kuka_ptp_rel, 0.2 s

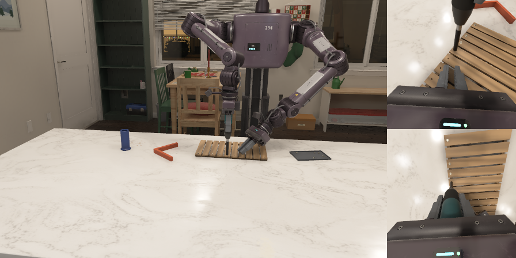R joints 98 20 -124 78 -60 14 59, 547 -133 900, 0 0 -100, -100 0 0, 33. L joints 64 22 -117 78 3 -7 -105, 519 -72 789, 39 -67 -63, -87 -50 0, 12. Torso joints 784. Base. Camera 1772 -85 1273, -94 -15 -30, -16 99 0

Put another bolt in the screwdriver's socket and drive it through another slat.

R: PTP_REL {A1 1.32, A2 0.68, A3 0.62, A4 1.29, A5 -1.09, A6 0.29, A7 0.25}
R: GRIP(0.0)
L: PTP_REL {A1 0.00, A2 0.09, A3 -0.04, A4 0.21, A5 0.09, A6 -0.15, A7 -0.08}
L: GRIP(11.8)
